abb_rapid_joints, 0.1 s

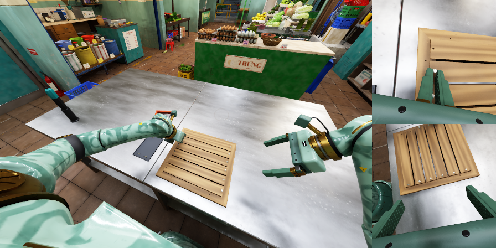R joints 43 27 -19 113 124 -134 12, 460 -137 192, 1 59 -81, 100 -3 -1, 110. L joints 43 48 -53 112 59 -79 68, 522 216 45, 50 -16 -85, -17 -98 8, 6. Torso joints 285. Base. Head 23 46. Camera 162 32 562, 64 27 -71, 39 -92 0
T_ROB_R: MoveAbsJ [43.4,27.1,-18.5,112.8,124.4,-133.9,11.9], vmax, fine, tool0;
T_ROB_R: g_MoveTo 109.7;
T_ROB_L: MoveAbsJ [42.5,48.0,-52.9,112.1,58.7,-79.0,67.9], vmax, fine, tool0;
T_ROB_L: g_MoveTo 6.2;
Set_torso [285.1];
Set_base [0.0,0.0,0.0];
Set_head [23.1,45.6];

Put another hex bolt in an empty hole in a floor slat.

T_ROB_R: MoveAbsJ [43.4,27.2,-18.5,112.9,124.5,-133.9,11.9], vmax, fine, tool0;
T_ROB_L: MoveAbsJ [43.0,48.0,-53.0,112.5,59.6,-80.2,68.5], vmax, fine, tool0;
T_ROB_L: g_MoveTo 0.0;
Set_base [0.0,-0.1,0.0];
Set_head [23.3,45.6];
